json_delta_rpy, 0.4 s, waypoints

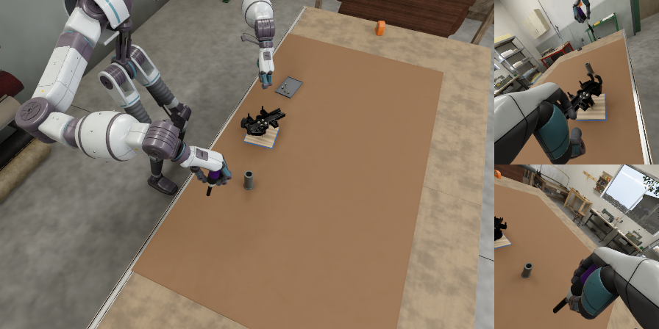R 718 -558 1093, 1 0 -100, 91 42 1, 25, tips 22 37 152, 33 82 154, 9 83 153. L 622 117 928, 0 -8 -100, -60 80 -7, 9, tips 24 -37 133, 26 -80 135, 9 -54 93. Base. Camera 1094 -1085 2033, -25 54 -80, 91 42 0

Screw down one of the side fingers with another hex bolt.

{"right": {"position": {"x": 0.4, "y": 0.0, "z": 0.6}, "grip": 0.08, "thumb": {"thumb_x": 1.4, "thumb_y": 22.6, "thumb_z": -7.5}, "index": {"index_x": -1.0, "index_y": -9.9, "index_z": -2.8}, "middle": {"middle_x": -0.7, "middle_y": -12.6, "middle_z": -5.0}}, "left": {"position": {"x": 0.3, "y": -0.1, "z": -0.3}, "thumb": {"thumb_x": 0.1, "thumb_y": 0.1, "thumb_z": 0.0}, "index": {"index_x": 0.0, "index_y": -0.1, "index_z": 0.0}, "middle": {"middle_x": 0.0, "middle_y": -0.5, "middle_z": -0.4}}, "base": {"forward": 0.1, "left": 52.9, "turn_left": 0.0}}
